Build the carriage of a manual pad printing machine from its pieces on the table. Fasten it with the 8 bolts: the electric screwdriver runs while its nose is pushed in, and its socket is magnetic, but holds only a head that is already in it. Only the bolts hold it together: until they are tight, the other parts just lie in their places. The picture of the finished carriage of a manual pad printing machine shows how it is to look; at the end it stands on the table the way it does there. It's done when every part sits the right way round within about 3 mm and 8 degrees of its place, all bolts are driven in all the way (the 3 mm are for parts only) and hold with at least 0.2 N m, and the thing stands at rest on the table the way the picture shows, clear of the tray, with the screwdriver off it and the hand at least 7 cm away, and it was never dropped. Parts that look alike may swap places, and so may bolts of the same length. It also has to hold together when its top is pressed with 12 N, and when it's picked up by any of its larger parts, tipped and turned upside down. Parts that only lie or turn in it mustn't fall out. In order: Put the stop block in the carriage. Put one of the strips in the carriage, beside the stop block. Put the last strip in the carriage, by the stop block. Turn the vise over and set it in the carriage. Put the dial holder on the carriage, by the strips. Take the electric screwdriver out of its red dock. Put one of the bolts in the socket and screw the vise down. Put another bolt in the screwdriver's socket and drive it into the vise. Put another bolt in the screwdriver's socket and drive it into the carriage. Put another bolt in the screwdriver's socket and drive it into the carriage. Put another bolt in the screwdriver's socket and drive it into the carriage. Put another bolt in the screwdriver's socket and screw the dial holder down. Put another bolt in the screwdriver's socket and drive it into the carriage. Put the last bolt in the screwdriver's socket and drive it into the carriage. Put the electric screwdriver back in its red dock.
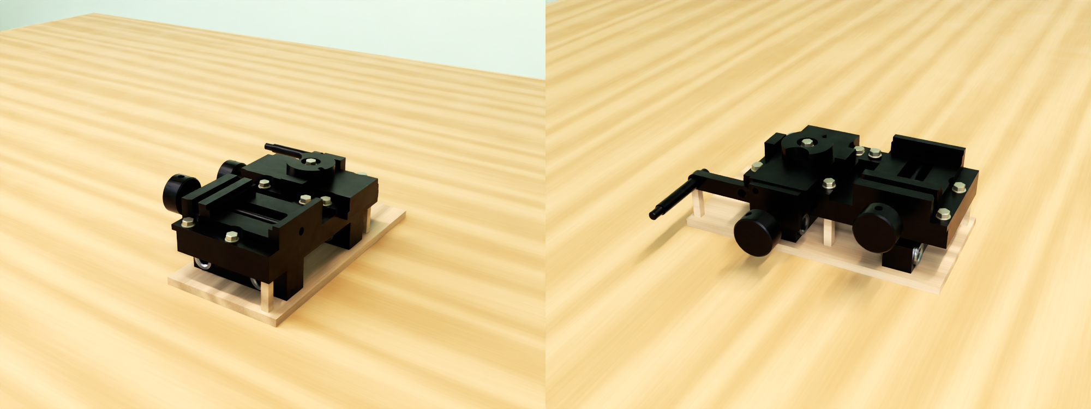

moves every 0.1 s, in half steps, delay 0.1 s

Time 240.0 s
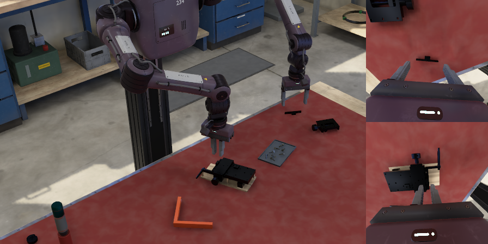C534 R518794628500600500413500549018e453696609 L608806726500600500400500492087e586682774

hold
hold
L497498501500502500500
hold
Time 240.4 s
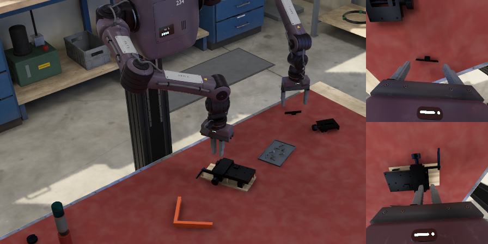C534 R518794628500600500413500549018e453696609 L608805726500600500400500492087e586682774

hold
hold
hold
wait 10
L497512501
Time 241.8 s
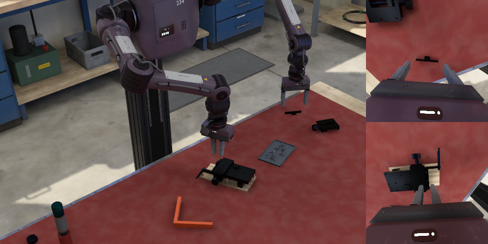C534 R518794628500600500413500549018e453696609 L608805726500600500400500492087e586682774

L496528502501500498500e508516479
L497538505
L500542504
L498534503500498500500e505520477
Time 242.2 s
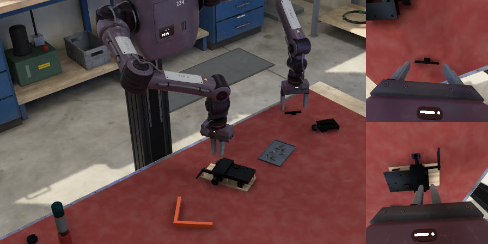C534 R518794628500600500413500549018e453696609 L608812726500600500400500492087e588685769

L496522502
L495510504
hold
hold
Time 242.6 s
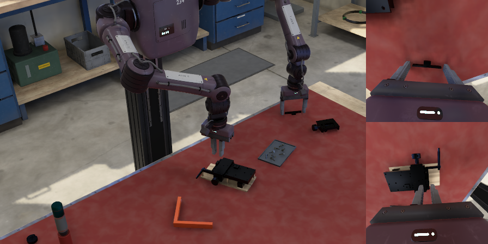C534 R518794628500600500413500549018e453696609 L607817727500600501400500492087e588688768

L499498502500500500460
L499498502500500500460
L497498501501500498460
L497498501501500498460
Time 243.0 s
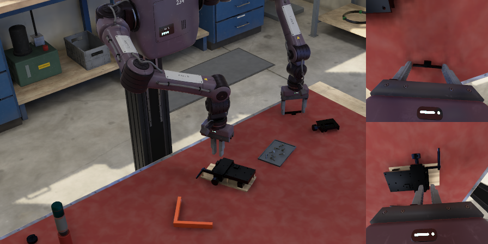C534 R518794628500600500413500549018e453696609 L608817727500600501400500492074e588688768

L497498501500500500490
L497498501500500500490
L497498501500500500490
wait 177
L495482497
L493458493498502499500
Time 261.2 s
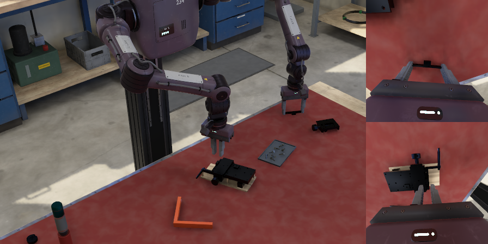C534 R518794628500600500413500549018e453696609 L607817727500600501400500492073e588687769

L475448475497504501500
L454452453495508501500
L442460434492512502500
L437466426489514503500
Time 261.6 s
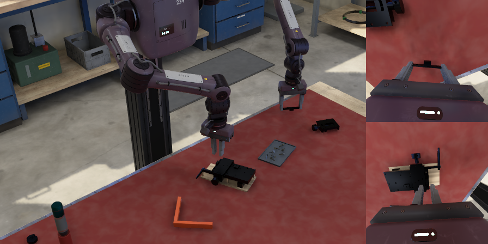C534 R518794628500600500413500549018e453696609 L601807719500600497400500496073e587684772

L438470425487516502500
L438472429487516502500
L440472430487516502500
L442472434486518501500
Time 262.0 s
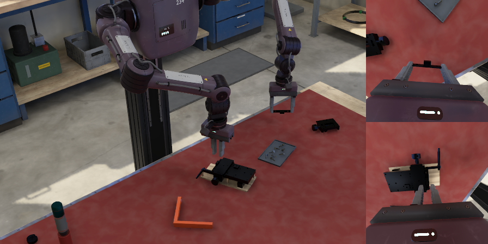C534 R518794628500600500413500549018e453696609 L589801705498599490400499507073e587684770

L443472432484520500500
R497498501500500500513 L440472430483520501500
R501484503504500498500 L438472429484518500500e511502462
R507460504510500492500 L438476429484518500500
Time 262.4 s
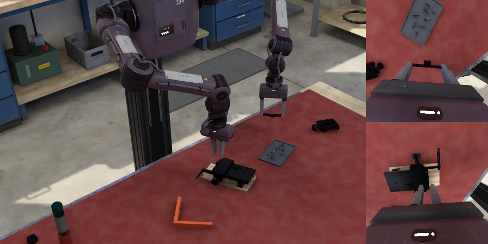C534 R518794628500600500413500549018e453696609 L575794687495597477403500523073e590685764

R515444507521498485500 L440476430484518500500
R525444513536496475500 L439476432485518498500
R529446518545494469500 L436472428486516496500
R527448517549494466500 L433468429488514497500
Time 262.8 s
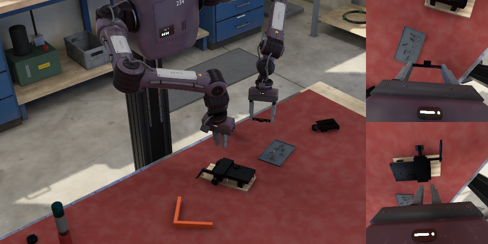C534 R523782630514597521412503547029e441694605 L562789672492594467407505536073e592687754

R532448517549494466500 L436470433488512497500
R532450520547496465500e471516501 L441476436489510498500
R539462528539496470500 L451480446491508499500
R544480539531498477500 L463484461494506499500
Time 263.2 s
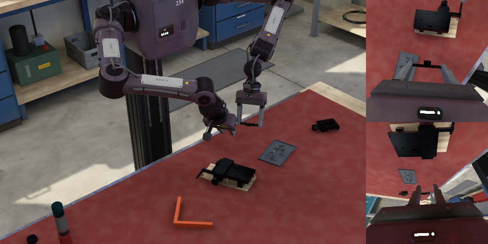C534 R531771634535577553411509546031e434698605 L548783656491591460410510543073e592688741

R541502544520498486500 L479490480
R529518537 L493494493
R515518526
hold
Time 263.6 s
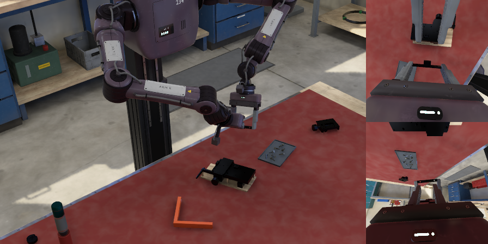C534 R538772642540567562411510545031e438702607 L545782652490591459411511545073e592689737

hold
R496500500
L497498501
hold
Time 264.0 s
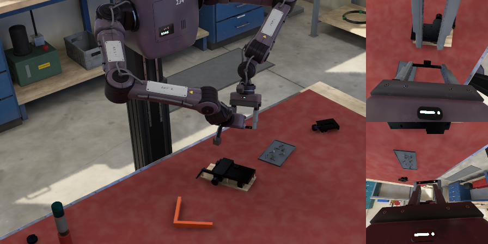C534 R539773643540567562412511545031e439703608 L544782652490590459411511545073e592689737

R499498502
hold
hold
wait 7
R498502503
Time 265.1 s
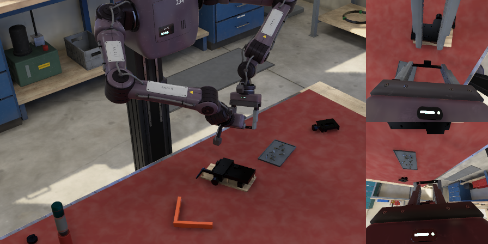C534 R539773643540567562412510545031e439703608 L545782652490590459411511545073e592689737

R504514512
R511528521498500499500
R513532524
R513528524
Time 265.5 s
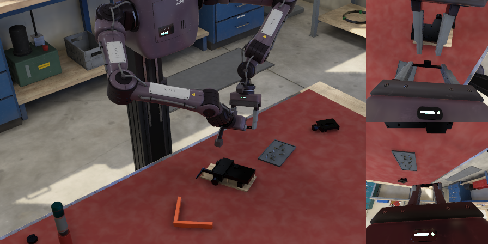C534 R541778646540568562412511545031e442706609 L545782652490591459411511545073e592689737

R511522521
R505514515498500499500
R501506505
hold
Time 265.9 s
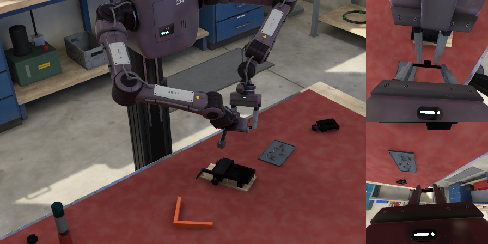C534 R543782650540568561412512545031e444708611 L545782652490590459411511545073e592689737

hold
R497498501500500500469
hold
hold
hold
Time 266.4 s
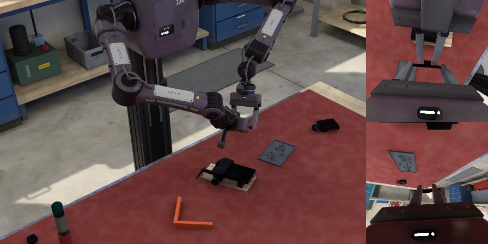C534 R543782649540568561412512545019e444708611 L545782652490590459411511545073e592689737

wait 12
L497498501500500500514
L497498501500500500510
hold
hold
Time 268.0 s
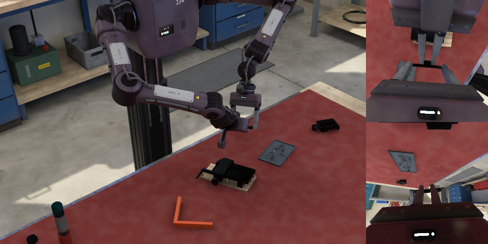C534 R543782649540568561412511545017e444708611 L545782652490590459411511545087e592689737

hold
L500494504
L501484510
L502472515
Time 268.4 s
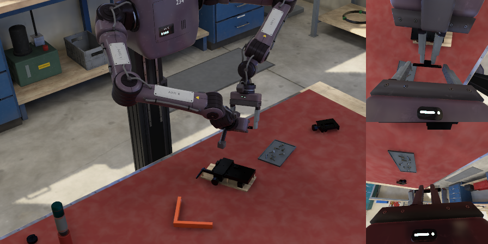C534 R543782649540568561412511545017e444708611 L545780653490590459411511545083e592688739

L502460520
L504452524
L506448525
L504462516
